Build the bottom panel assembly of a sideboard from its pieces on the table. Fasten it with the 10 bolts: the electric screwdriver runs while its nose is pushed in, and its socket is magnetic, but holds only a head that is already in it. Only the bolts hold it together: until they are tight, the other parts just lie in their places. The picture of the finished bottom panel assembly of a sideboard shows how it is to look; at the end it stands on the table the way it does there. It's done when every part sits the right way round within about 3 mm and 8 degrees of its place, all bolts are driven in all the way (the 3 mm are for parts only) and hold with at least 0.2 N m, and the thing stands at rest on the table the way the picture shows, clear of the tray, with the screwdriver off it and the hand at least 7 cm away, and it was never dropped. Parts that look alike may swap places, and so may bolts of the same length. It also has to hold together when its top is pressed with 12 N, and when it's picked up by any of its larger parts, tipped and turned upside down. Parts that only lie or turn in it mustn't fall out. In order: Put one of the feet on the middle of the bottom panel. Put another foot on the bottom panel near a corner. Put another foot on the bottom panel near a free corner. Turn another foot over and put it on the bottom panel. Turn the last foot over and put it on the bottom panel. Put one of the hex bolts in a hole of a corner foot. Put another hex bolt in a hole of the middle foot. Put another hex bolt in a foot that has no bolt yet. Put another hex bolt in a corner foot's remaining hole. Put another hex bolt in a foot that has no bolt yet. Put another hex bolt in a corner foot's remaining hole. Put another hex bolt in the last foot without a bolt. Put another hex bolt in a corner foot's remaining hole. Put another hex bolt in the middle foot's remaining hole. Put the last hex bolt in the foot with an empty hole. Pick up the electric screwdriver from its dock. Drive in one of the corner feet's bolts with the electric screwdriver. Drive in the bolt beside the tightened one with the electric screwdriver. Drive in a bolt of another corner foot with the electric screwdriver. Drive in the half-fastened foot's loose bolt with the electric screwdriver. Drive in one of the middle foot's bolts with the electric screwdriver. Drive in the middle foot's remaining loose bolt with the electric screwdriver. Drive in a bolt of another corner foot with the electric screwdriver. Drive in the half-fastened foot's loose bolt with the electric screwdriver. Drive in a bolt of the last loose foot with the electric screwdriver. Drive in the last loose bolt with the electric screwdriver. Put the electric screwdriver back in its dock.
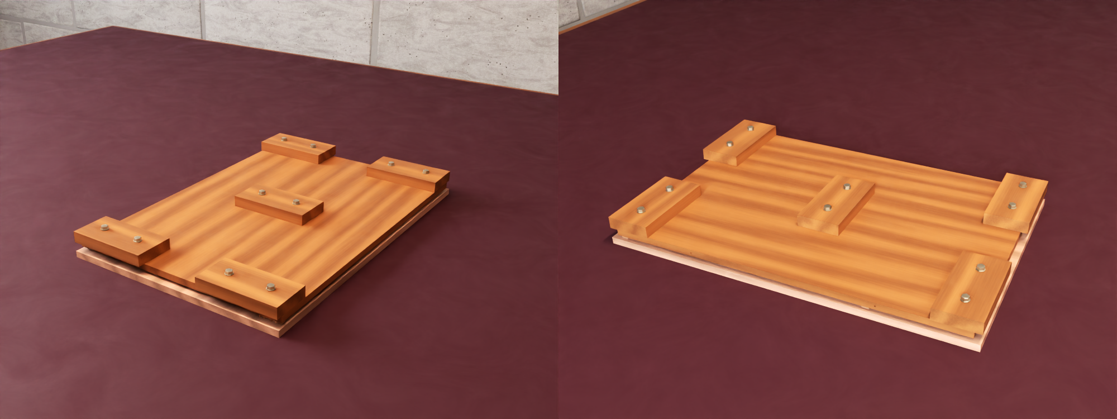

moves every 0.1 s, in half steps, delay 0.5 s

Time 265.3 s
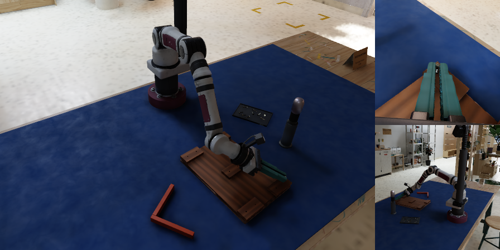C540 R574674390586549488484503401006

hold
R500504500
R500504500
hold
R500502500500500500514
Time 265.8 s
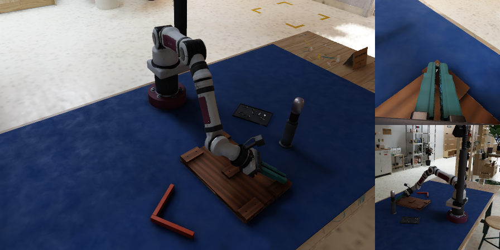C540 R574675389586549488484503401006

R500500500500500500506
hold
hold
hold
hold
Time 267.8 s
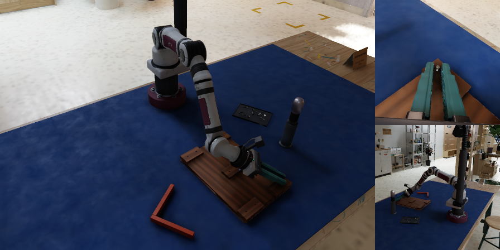C540 R574676389586549488484503401012

hold
hold
hold
hold
hold
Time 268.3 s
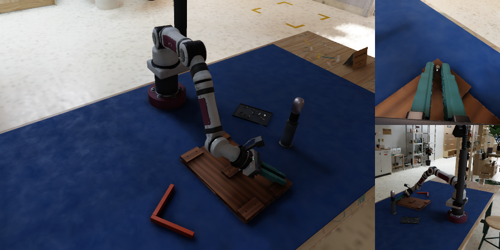C540 R574676389586549488484503401012

hold
hold
hold
hold
hold
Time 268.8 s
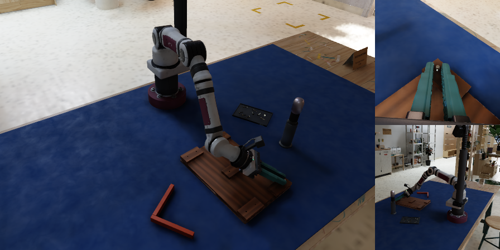C540 R574676389586549488484503401012

hold
hold
hold
hold
hold
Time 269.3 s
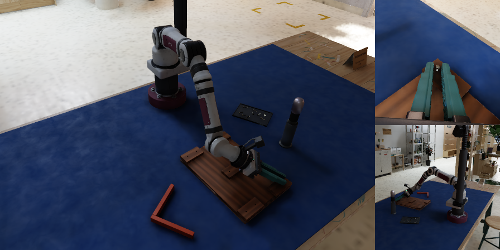C540 R574676389586549488484503401012

hold
hold
hold
hold
hold
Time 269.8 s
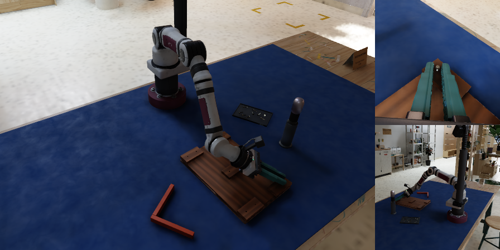C540 R574676389586549488484503401012

hold
hold
hold
hold
hold
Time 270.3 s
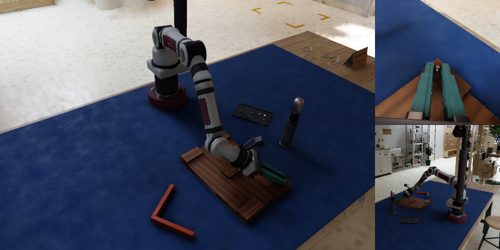C540 R574676389586549488484503401012

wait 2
R500498500
R500488500
R500478500
R500478503
R501472506500498500500
R502452511502494501500
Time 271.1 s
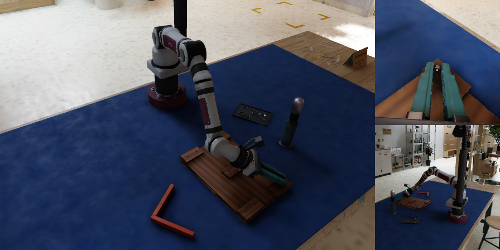C540 R574676389586549488484503401012

R501428518502490501500
R502412528502486501500
R503404537500482503500
R502404544500476503500
R503408550500474503500
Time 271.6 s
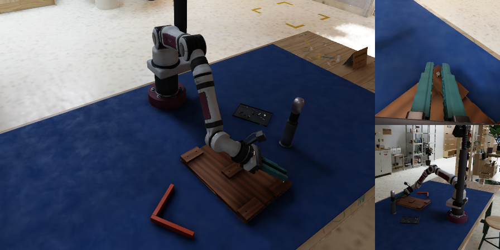C540 R574670390586549488485503401012

R501412556500472503500
R502414561499468504500
R502422568501464506500
R502432576501462506500
R502444578499460504500
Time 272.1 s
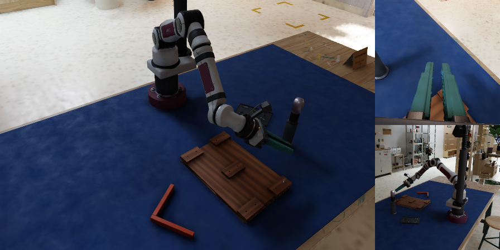C540 R575647399586551501499503400012

R502458578499458504500
R503476581499458504500
R503490581499460504500
R503506581496460505500
R503520581496458505500
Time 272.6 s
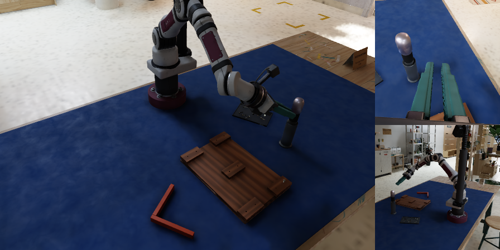C540 R575627415580555524527502404012

R503536581498458503500
R502550578498460503500
R502562576496462505500
R502572571496464505500
R502582566498468503500
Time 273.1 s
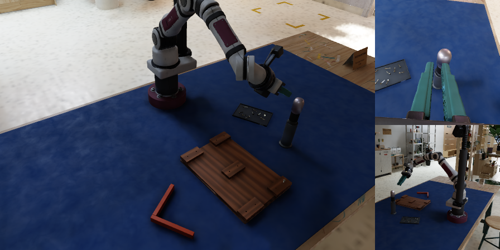C540 R576624436565559547558501419012

R502588558498472503500
R501590553496474502500
R502590548496476502500
R501592543497480500500
R500594534497482500500
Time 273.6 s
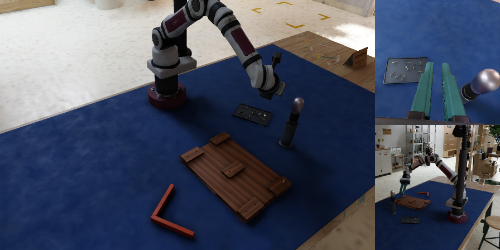C540 R577639455544563564582501442012

R500590530497486500500
R501580523497490500500
R502556514497494500500
R501532506
R499512502
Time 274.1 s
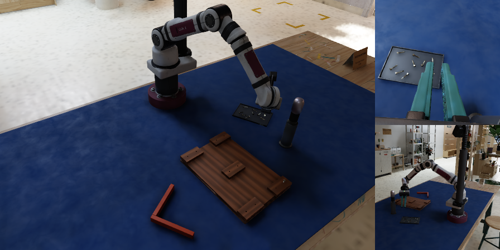C540 R578663468529565571592501461012

hold
R500500500
hold
hold
hold
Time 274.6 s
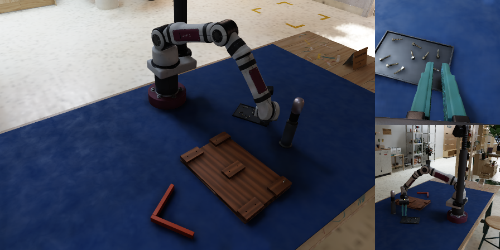C540 R578678472523566572595501468012

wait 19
R502502504500498500500
R505502511
R507506520498498499500
R510508530498498499500
R512510531497498500500
R510510527499498502500
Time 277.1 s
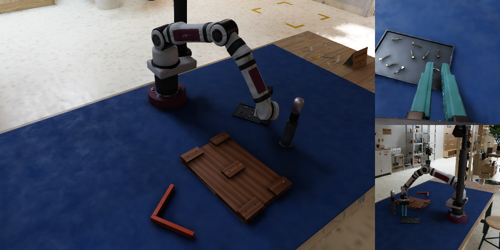C540 R578678472524566571595501468012

R507510518
R503510510
R502508504
R500506500
hold
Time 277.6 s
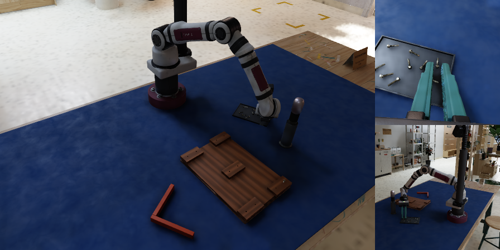C540 R580680479522567571595501470012

R500500500500500500488
hold
hold
hold
hold
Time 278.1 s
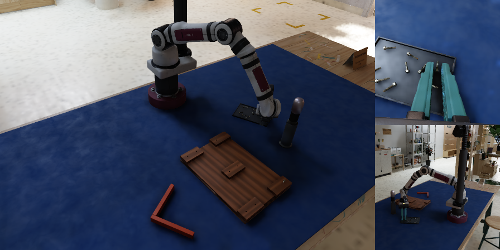C540 R581682480522567571595501470012

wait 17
R500492500
R500484500
R494480498499498502500
R486484495496498505500
R472480487492498514500
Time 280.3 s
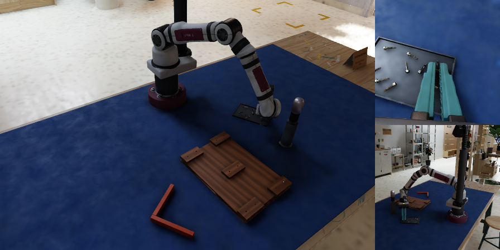C540 R581682480522567571595501470006

R455474480486496522500
R441474472480494527500
R436478466478494531500
R435480460475494531500
R434484454473494530500
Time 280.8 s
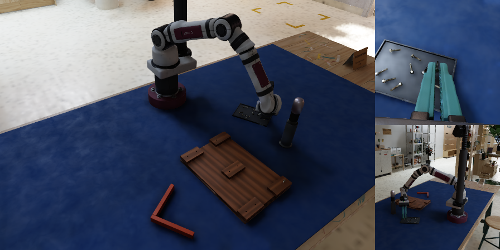C540 R580679480520568570596502471006

R435486450472494529500
R437486447472496529500
R440486443468496526500
R442486440468496524500
R446486435466494522500
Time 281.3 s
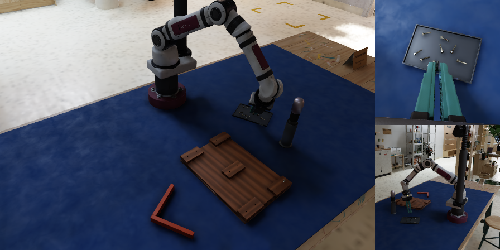C540 R564672471500583556594519472006

R448486432466494520500
R453486429463494517500
R458484425462494514500
R465486422462494512500
R471486422460492508500
